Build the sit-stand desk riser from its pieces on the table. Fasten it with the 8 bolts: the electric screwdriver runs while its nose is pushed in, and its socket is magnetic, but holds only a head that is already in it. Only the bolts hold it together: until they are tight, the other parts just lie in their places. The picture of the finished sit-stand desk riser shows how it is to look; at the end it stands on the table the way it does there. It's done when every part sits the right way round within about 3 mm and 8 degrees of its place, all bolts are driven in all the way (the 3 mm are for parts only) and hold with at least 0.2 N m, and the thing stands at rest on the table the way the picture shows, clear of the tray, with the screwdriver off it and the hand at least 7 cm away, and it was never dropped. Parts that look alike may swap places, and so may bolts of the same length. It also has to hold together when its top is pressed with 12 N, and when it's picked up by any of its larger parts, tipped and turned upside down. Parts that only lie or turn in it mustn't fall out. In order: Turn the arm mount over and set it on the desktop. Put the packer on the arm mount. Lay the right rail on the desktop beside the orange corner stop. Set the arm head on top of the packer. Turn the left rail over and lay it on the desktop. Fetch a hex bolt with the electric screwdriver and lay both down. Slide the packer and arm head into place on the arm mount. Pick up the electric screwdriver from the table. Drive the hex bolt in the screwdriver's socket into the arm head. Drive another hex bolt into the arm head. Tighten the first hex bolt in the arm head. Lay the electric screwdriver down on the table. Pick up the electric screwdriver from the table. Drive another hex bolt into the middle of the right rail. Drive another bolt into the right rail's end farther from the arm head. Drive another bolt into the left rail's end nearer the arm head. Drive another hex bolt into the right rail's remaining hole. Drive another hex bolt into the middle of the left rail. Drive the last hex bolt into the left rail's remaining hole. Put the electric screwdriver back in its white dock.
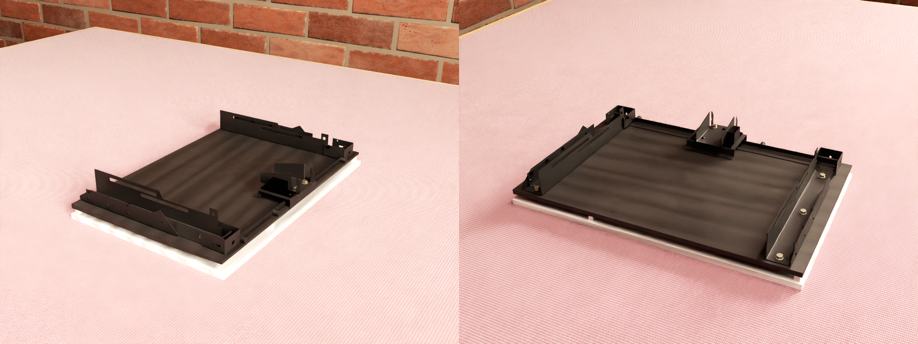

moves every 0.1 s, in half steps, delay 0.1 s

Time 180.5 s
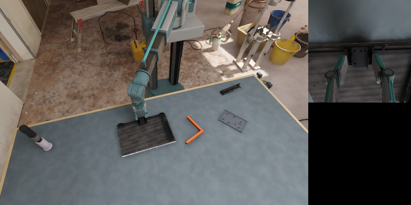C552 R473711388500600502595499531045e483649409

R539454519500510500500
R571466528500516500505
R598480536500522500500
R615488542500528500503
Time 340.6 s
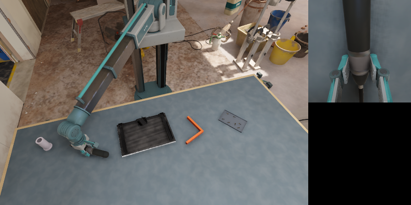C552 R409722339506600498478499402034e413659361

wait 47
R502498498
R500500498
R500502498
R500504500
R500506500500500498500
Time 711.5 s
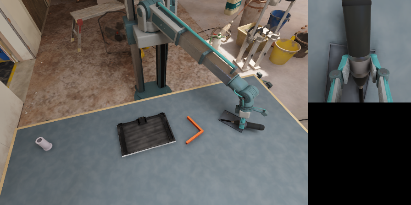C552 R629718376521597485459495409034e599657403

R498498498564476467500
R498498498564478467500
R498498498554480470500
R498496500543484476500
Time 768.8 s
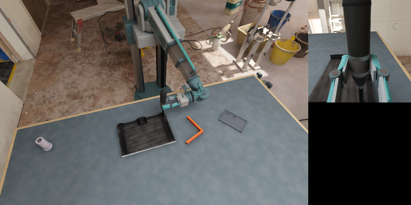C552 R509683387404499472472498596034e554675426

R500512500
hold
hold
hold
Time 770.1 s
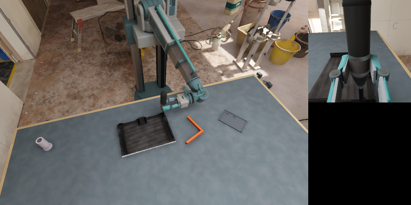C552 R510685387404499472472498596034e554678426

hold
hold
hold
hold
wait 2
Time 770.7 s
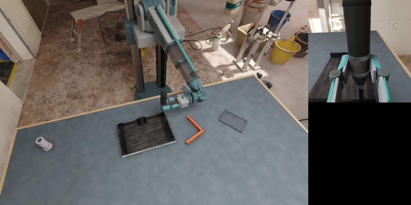C552 R510685387404499472472498596034e554678426

hold
hold
hold
hold
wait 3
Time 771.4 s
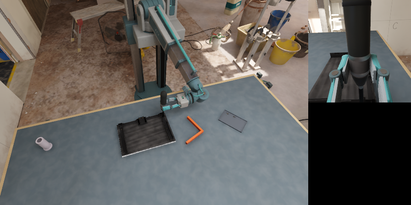C552 R510685387404499472472498596034e554678426

hold
hold
hold
hold
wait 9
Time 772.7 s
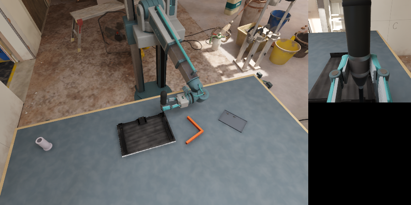C552 R510685387404499472472498596034e554678426

hold
hold
hold
hold
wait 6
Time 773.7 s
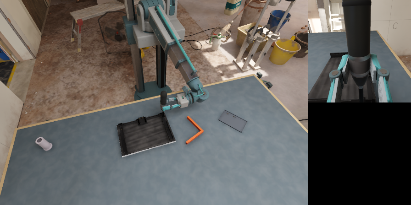C552 R510685387404499472472498596034e554678426

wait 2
R500502500
R498506498
R498510498
R498510498
R500506500
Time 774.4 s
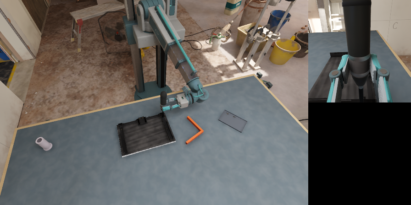C552 R509686387404499472472498596034e554678425

hold
hold
hold
R500500500
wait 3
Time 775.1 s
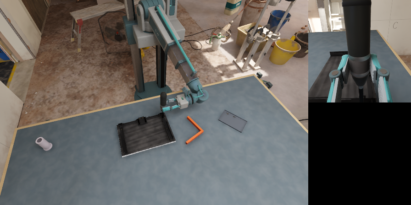C552 R509687387404499472472498596034e554679425

R500498502
R498498502
R498498500
R498500498
R499500496
R502500498
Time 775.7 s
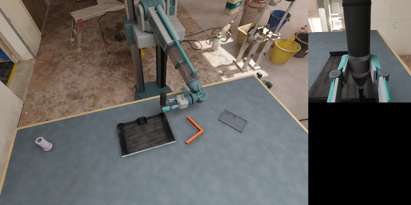C552 R509687387404499472472498596034e554679425

R502500500
R502502502
R500502502
hold
hold
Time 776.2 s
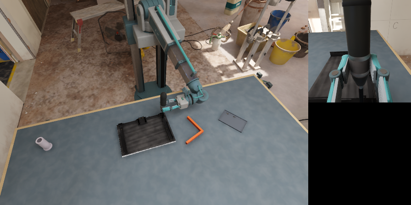C552 R509687387404499472472498596034e554680425

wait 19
R500500500
R502498500
R502496500
R502494500
hold
R500496502
R500498500
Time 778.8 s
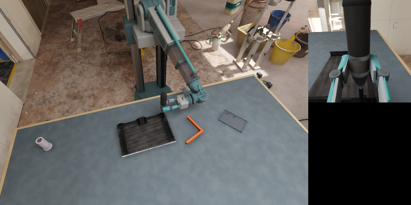C552 R510687386404499472472498596034e554679425

R502500500
R502500500
R500500502
hold
R498500500
hold
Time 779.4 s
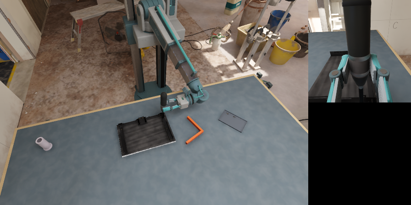C552 R510687387404499472472498596034e554679425

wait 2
R500500502
R498500502
R498502502
R498502500
R500502498
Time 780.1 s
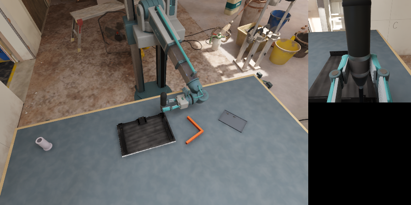C552 R509687387404499472472498596034e554680425

hold
hold
hold
hold
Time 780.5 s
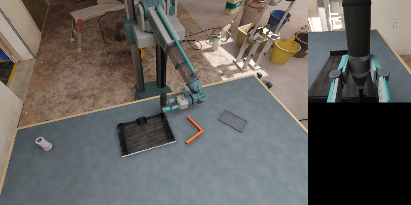C552 R509688386404499472472497596034e554680425

hold
hold
hold
hold
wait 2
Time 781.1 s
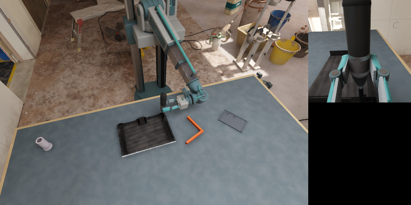C552 R509688386404499472472497596034e554680425

hold
hold
hold
hold
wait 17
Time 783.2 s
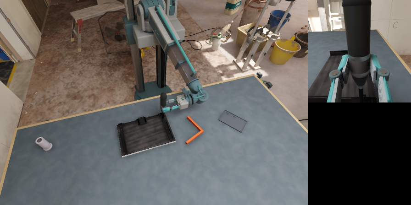C552 R509688386404499472472497596034e554680425

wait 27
R502500500
R502502500
R502506500
R500508500
R500510500
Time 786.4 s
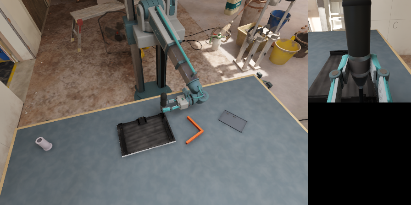C552 R510688386404499472472497596034e554681425

R500508500
R500508500
R500508500
hold
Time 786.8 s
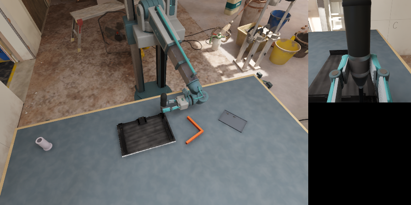C552 R510689387404499472472497596034e554682425

hold
R500506500
hold
hold
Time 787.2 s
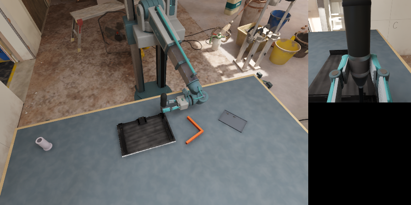C552 R510689387404499472472498596034e554682425

hold
R500506500
hold
R500506498
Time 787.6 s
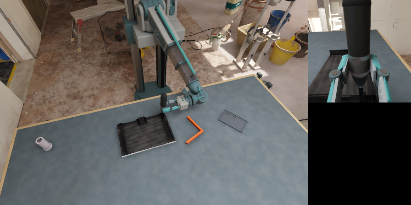C552 R510689387404499472472498596034e554682425

hold
hold
R500506498
hold
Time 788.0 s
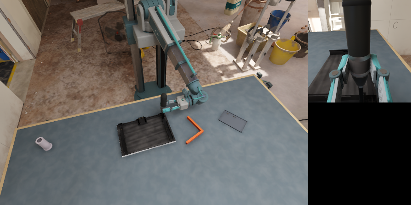C552 R510690387404499472472498596034e554682425

hold
R500506498
hold
R500508500
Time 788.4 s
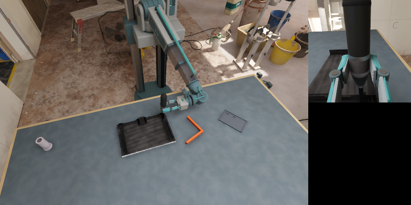C552 R510690387404499472472498596034e554682425

hold
hold
hold
hold
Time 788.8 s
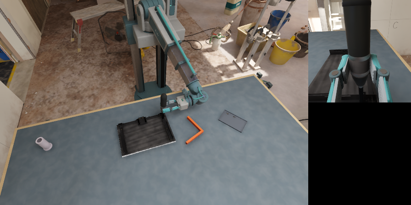C552 R510690387404498472472498596034e554683425

hold
hold
hold
R500508498
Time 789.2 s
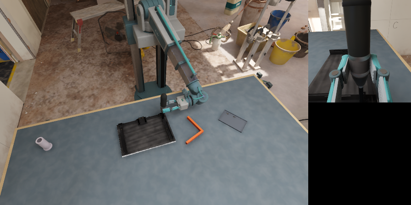C552 R510690387404498472472498596034e554683425

hold
hold
hold
hold
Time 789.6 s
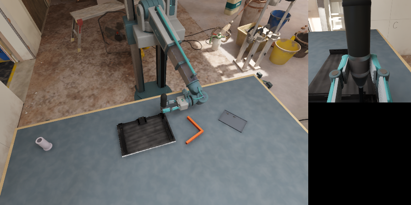C552 R510690387404498472472498596034e554683425

R500508500
hold
hold
hold
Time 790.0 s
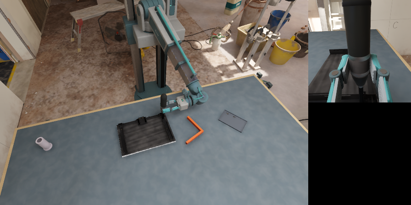C552 R510690387404498472472498596034e554683425

hold
R498506498
hold
hold
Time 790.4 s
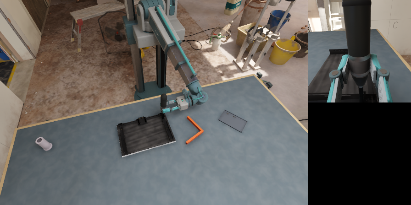C552 R510691387404498472472498596034e554683425

hold
R500506500
hold
hold
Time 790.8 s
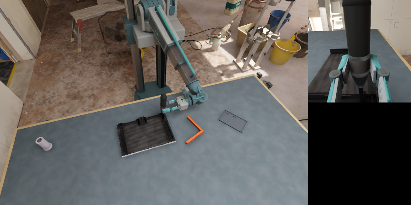C552 R510691387404499472472498596034e554683425

hold
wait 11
R500504498
R500500498
R500498500500498500500
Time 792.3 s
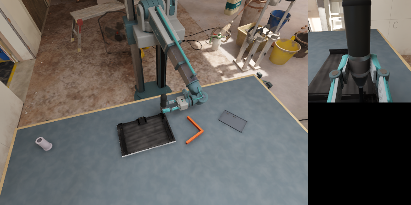C552 R510690387404499472472498596034e554683425

R500496500500496500500
R500494500500494500500
R500494500500492500500
R502492500
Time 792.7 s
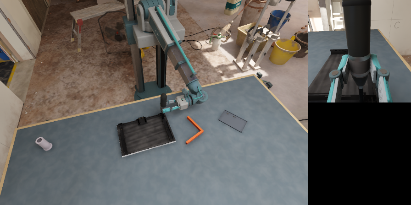C552 R510690387405499470470498595034e554682426

R502490500
hold
hold
hold
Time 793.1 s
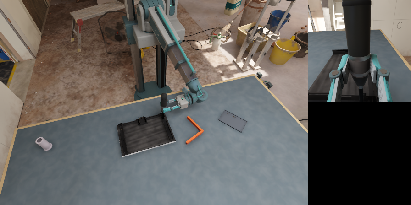C552 R510689386405499468468498595034e554681427

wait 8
R500492500
R500480500
R498460498
R498440498
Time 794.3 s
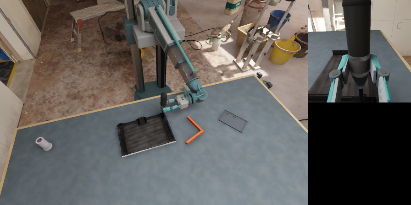C552 R510687386405499468468498595034e554680427

R497434496
R500444498
R500460498
hold
